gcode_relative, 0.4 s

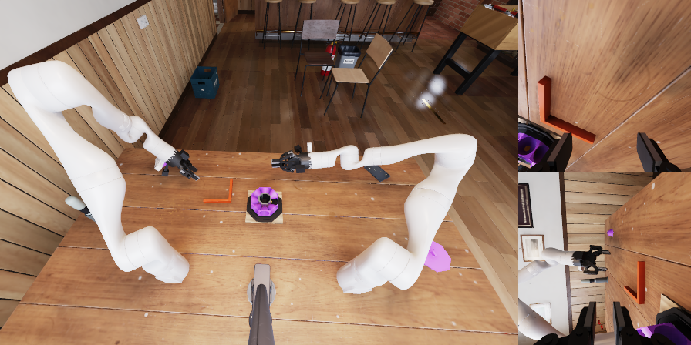R 487 -49 163, 0 98 -18, 0 -18 -98, 18. L 468 345 91, 0 -54 -84, 88 41 -26, 66. Camera -85 4 819, 62 3 -79, 5 -100 0

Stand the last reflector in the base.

T2 G91 G1 X41.5 Y77.0 Z-1.1 A12.3 B-6.7 C-19.3 S65.9
